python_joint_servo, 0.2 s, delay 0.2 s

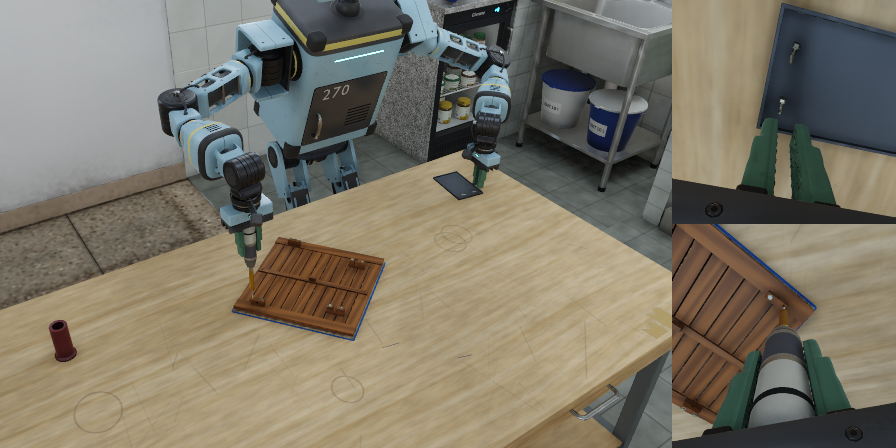R joints 98 73 -82 81 -93 87 8, 480 -544 193, 0 0 -100, 2 -100 0, 31. L joints 56 66 -65 117 -119 78 -48, 365 336 31, 0 0 -100, -99 12 0, 12. Torso joints 461. Base. Camera 1628 -1096 1143, -67 47 -57, 56 83 3
right.servo_j([1.715, 1.268, -1.423, 1.421, -1.624, 1.517, 0.136])
right.gripper.move(0.031)
left.servo_j([0.985, 1.148, -1.127, 2.039, -2.075, 1.357, -0.830])
left.gripper.move(0.012)
torso.move(0.461)
base.move(0.000, 0.000, 0.000)

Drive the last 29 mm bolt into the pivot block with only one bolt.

right.servo_j([1.716, 1.270, -1.421, 1.425, -1.624, 1.522, 0.138])
right.gripper.move(0.001)
left.servo_j([0.985, 1.149, -1.127, 2.040, -2.075, 1.356, -0.830])
